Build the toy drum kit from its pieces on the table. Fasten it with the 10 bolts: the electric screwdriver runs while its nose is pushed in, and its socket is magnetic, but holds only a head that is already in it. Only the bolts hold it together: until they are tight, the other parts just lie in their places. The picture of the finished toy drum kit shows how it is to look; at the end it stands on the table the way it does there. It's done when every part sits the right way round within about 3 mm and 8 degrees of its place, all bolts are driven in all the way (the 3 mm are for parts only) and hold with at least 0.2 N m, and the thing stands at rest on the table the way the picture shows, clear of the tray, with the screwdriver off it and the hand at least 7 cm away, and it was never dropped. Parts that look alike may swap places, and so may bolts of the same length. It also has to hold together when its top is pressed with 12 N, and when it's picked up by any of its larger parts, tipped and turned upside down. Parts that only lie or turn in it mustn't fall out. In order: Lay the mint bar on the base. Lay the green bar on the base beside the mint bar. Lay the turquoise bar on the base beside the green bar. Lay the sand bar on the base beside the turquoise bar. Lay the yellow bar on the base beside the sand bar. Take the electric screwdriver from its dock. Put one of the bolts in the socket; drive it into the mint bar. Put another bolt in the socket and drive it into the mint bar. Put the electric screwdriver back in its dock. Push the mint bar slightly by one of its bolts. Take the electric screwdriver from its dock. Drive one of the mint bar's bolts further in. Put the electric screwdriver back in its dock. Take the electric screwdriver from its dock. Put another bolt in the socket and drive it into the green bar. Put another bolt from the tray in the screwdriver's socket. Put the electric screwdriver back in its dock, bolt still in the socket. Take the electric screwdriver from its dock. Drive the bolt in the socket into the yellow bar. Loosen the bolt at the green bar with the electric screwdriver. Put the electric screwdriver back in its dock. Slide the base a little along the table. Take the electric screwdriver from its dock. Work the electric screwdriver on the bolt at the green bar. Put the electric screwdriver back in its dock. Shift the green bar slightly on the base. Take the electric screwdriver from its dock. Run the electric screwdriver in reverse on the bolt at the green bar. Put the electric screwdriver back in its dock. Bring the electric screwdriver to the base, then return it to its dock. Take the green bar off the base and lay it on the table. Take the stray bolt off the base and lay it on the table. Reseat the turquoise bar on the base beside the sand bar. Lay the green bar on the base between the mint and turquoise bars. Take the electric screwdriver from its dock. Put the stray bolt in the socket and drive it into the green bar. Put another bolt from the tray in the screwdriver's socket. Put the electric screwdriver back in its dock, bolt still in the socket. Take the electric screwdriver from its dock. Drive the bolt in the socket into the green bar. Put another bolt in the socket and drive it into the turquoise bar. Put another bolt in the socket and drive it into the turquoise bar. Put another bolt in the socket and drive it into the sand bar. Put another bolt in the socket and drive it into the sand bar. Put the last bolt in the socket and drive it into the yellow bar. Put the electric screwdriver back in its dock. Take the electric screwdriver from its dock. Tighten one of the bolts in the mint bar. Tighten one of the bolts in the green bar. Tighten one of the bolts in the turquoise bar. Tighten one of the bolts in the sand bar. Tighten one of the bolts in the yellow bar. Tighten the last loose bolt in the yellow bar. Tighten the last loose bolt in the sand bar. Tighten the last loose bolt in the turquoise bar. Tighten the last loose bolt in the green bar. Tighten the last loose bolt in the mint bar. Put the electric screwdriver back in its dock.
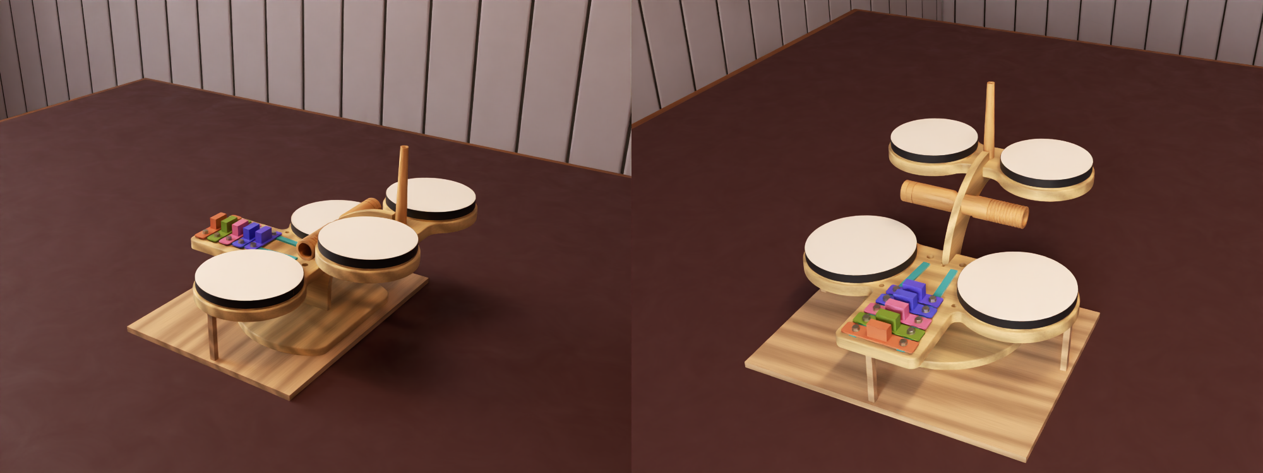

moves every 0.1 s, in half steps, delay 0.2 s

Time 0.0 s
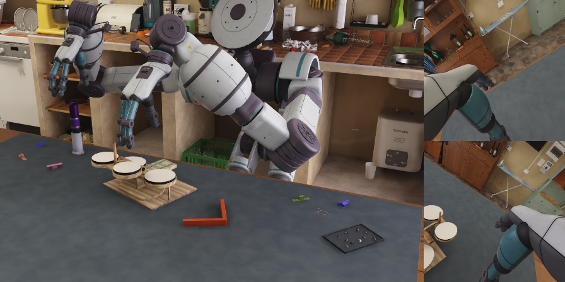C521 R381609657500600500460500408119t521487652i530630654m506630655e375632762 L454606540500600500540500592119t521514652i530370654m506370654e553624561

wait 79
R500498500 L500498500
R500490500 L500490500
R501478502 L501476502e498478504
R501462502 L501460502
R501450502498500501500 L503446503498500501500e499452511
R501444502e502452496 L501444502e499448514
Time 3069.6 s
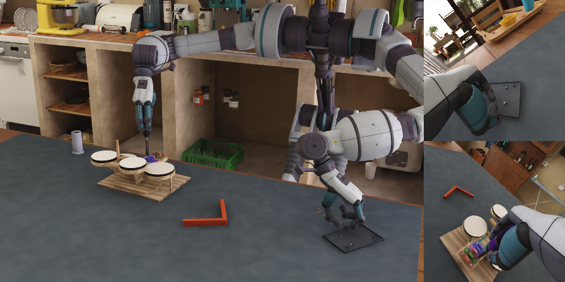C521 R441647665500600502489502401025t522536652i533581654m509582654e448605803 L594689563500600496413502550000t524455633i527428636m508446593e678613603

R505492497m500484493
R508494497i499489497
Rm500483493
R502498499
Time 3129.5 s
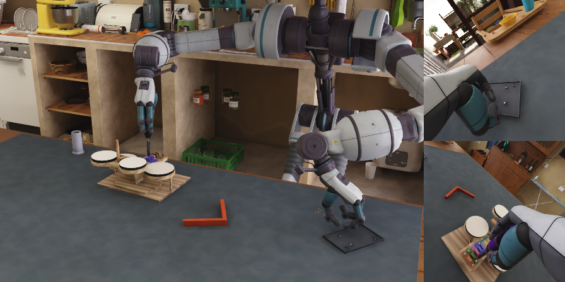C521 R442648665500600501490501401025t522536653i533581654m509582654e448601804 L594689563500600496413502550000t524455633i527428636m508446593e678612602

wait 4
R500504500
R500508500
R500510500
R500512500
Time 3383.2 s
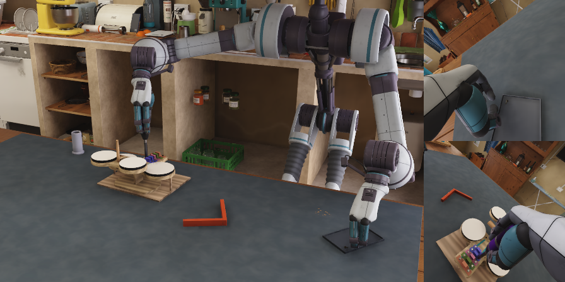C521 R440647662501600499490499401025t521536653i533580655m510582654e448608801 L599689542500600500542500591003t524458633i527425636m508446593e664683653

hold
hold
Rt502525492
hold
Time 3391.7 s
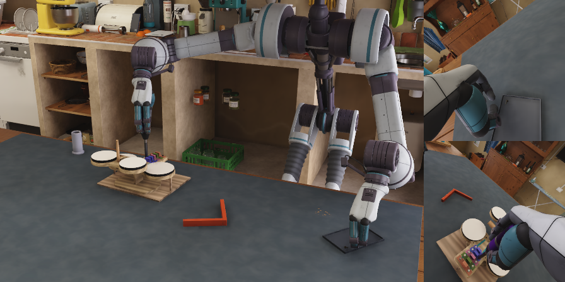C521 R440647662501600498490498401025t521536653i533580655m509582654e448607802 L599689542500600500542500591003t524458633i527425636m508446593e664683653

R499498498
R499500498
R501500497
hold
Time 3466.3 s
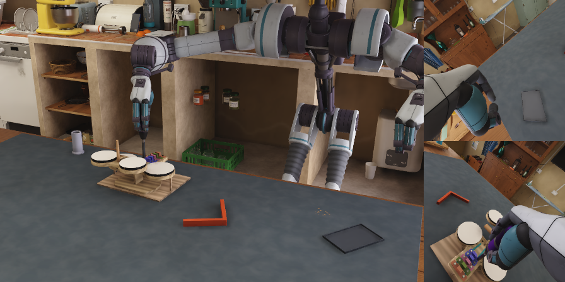C521 R439645660499600494489494401025t522536653i533580655m509582654e448607801 L628627557500600500559500581000t524456634i527428635m509446593e734614633

R505498497i499491497
R507498500
R507498503t501526491
R503498505
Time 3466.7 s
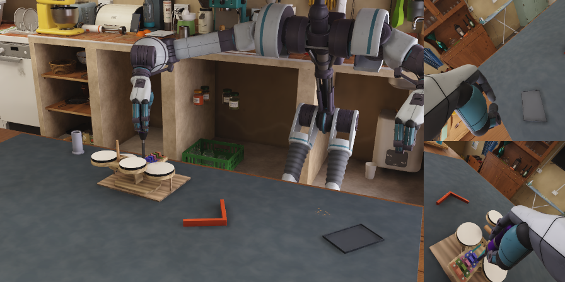C521 R440645659499600495489495401024t522536653i533580654m509582654e448608800 L627627557500600500559500581000t524456634i527428635m509446593e734614633

R500498504t501527490m499483493
R498498504
R495498503t501528490i498491497
R496498500i498490497
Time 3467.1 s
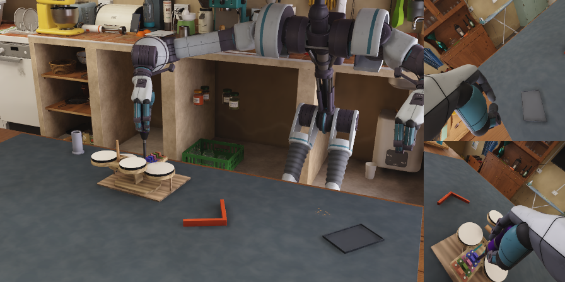C521 R440645659499600494489494401024t522537652i534580654m509582654e448607801 L627627557500600500559500581000t524456634i527428635m509446593e734614633

R497498499t501528490
R498500497
hold
R500498496
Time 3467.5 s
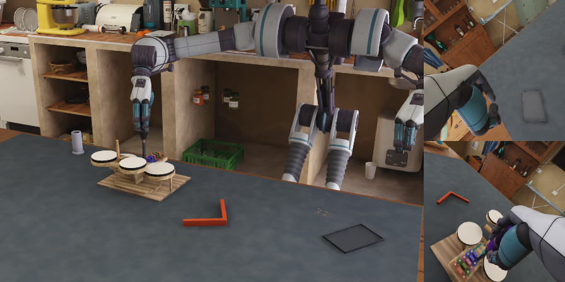C521 R439645659499600495489495401024t522537652i533580654m508582654e448607801 L627627557500600500559500581000t524456634i527428635m509446593e734614633

R501498497
R503498498
hold
R503498501
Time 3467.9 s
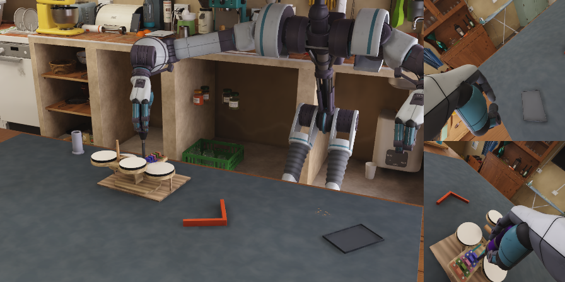C521 R439645659499600495489495401024t522537652i533580654m508582654e448608800 L627627557500600500559500581000t524456634i527428635m509446593e734614633

R502498503
hold
R499500503
R498498501
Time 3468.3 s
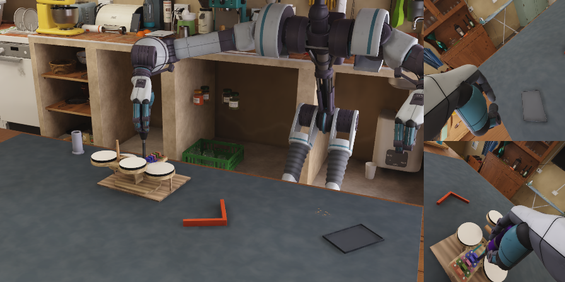C521 R440645659499600495489495401024t522537652i533580654m508582654e448608801 L627627557500600500559500581000t524456634i527428635m509446593e734614633

hold
hold
Rt500528490
hold
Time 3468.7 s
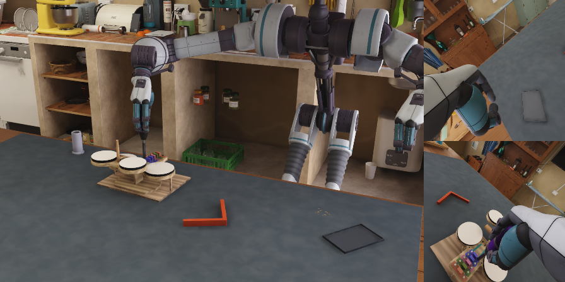C521 R440645659499600495489495401024t522537652i533580654m508582654e448607801 L627627557500600500559500581000t524456634i527428635m509446593e734614633

hold
hold
hold
R500498500
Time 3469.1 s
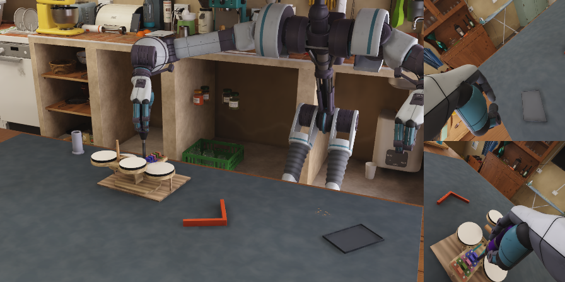C521 R440645659499600495489495401024t521537652i533580654m508582654e448607801 L627627557500600500559500581000t524456634i527428635m509446593e734614633

hold
hold
R500498500
hold
R500500500
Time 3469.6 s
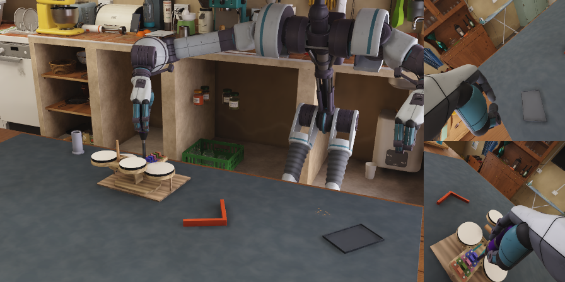C521 R440645659499600495489495401024t521537652i533580654m508582654e448608801 L627627557500600500559500581000t524456634i527428635m509446593e734614633

hold
hold
R500496500499500503500
hold
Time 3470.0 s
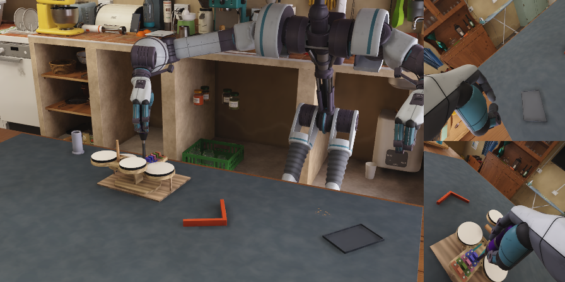C521 R440646659499600495489495401024t521537652i533580654m508582654e448608801 L627627557500600500559500581000t524456634i527428635m509446593e734614633

Rt501527491
hold
hold
hold
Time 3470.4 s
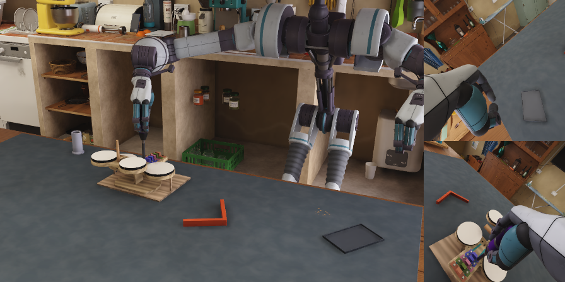C521 R439645659498600494489494401024t521536653i533580654m508582654e448607801 L627627557500600500559500581000t524456634i527428635m509446593e734614633

R500500500501500497500m500483493
hold
hold
Ri499491498
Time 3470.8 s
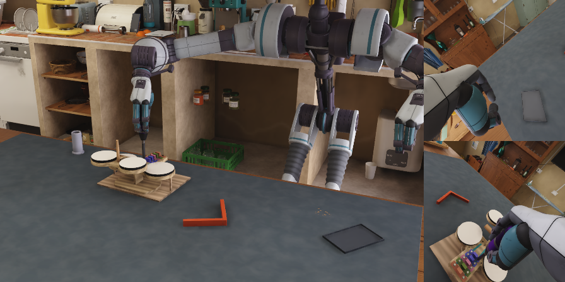C521 R439646659500600495489495401024t521536653i533580654m509582654e448608801 L627627557500600500559500581000t524456634i527428635m509446593e734614633

hold
Rt501527491
Rt501526491
Rm499484493
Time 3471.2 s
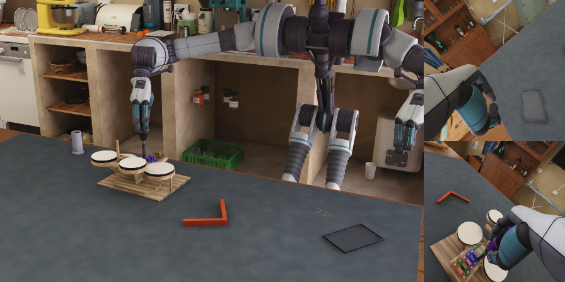C521 R439646659500600495489495401024t521536653i534580654m509582654e448608801 L627627557500600500559500581000t524456634i527428635m509446593e734614633

Rt501525492i498492498
hold
hold
R501498502m500484494
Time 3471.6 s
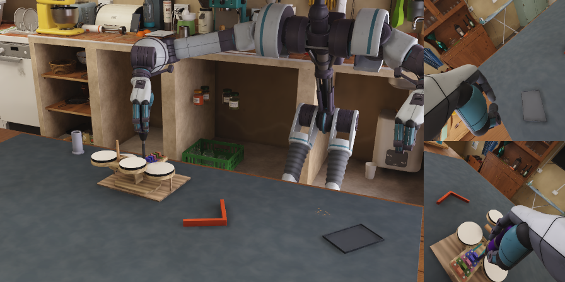C521 R439646659500600495489495401024t521536653i533580655m509582654e448608801 L627627557500600500559500581000t524456634i527428635m509446593e734614633

R501500502499500503500
Rt501524492
hold
hold
